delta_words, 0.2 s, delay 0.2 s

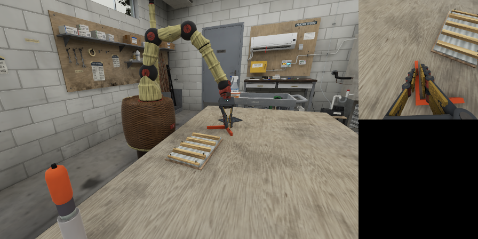R 290 330 928, -3 79 -61, -100 -1 3, 12. Base. Camera 1141, -1 29 96, 100 3 0

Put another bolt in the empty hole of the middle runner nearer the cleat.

R right 2 down 3 away 7 tipnear 21 B500500500
